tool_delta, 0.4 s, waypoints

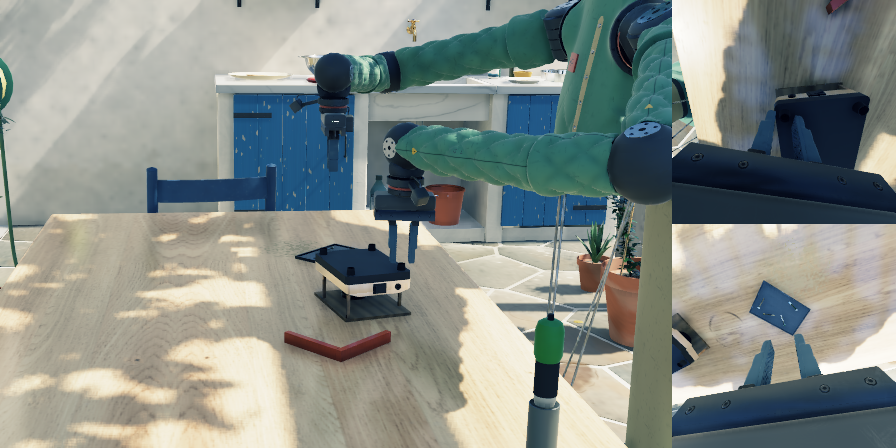R -2 382 2149, 0 100 0, -9 0 100, 29. L 132 480 1736, -1 100 0, -100 -1 -3, 24. Camera 593, 0 24 97, 100 -2 0

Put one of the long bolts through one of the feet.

R500500500 L501501478
